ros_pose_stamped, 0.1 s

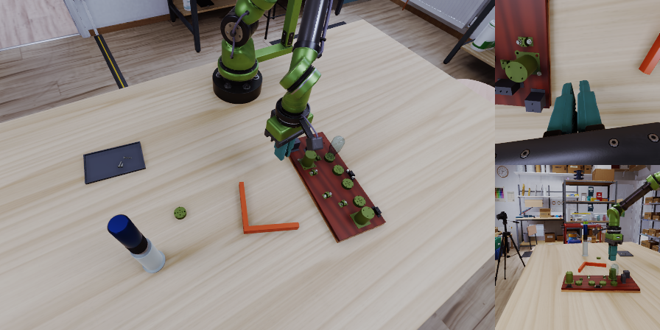R 356 -77 88, 2 3 -100, 8 -100 -3, 9. Camera 622 -380 588, -45 34 -83, 52 85 7
pose: {position: {x: 0.3564, y: -0.0774, z: 0.0880}, orientation: {x: -0.999, y: -0.040, z: -0.010, w: 0.017}}
gripper: {position: 0.0086}

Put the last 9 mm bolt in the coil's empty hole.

pose: {position: {x: 0.3522, y: -0.1256, z: 0.0958}, orientation: {x: -1.000, y: -0.008, z: -0.025, w: 0.013}}
gripper: {position: 0.0456}
